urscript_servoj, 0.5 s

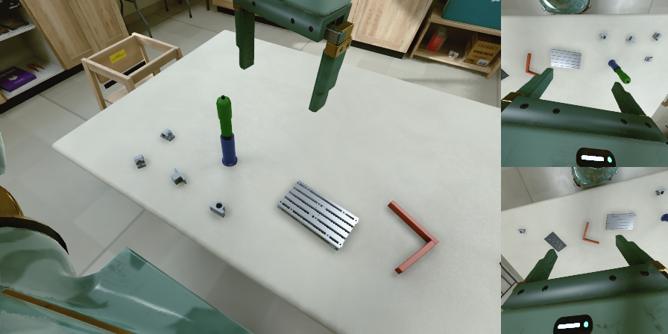R joints 136 44 -90 112 -101 130 -155, 369 -183 467, 1 0 -100, 0 100 0, 110. L joints 138 37 -104 112 156 -109 91, 400 147 412, 4 3 -100, 26 96 3, 110. Torso joints 320. Base. Camera 138 38 589, 53 31 -79, 50 -87 0
servoj([2.3802, 0.7713, -1.5791, 1.9490, -1.7602, 2.2677, -2.7088]) # right
rq_move(0) # right
servoj([2.4110, 0.6434, -1.8110, 1.9576, 2.7249, -1.9027, 1.5871]) # left
rq_move(0) # left
set_torso([0.320])
set_base([0.000, 0.000, 0.0000])

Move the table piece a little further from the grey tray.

servoj([2.0695, 0.5032, -1.6895, 1.9009, 2.3673, -1.8405, 1.1460]) # left
